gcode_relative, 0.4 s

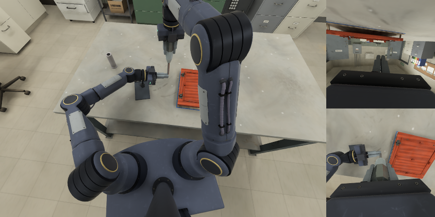R 556 -125 272, 1 1 -100, -2 -100 -1, 34. L 558 -114 95, -2 -98 -18, 100 -2 0, 2. Base. Camera 37 -10 688, 45 -7 -89, -16 -99 0

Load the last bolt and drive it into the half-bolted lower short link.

T1 G91 G1 X2.0 Y0.8 Z-2.5 A0.0 B0.0 C0.0 S1.0
T2 G91 G1 X0.0 Y0.0 Z0.0 A0.0 B0.0 C0.0 S0.4
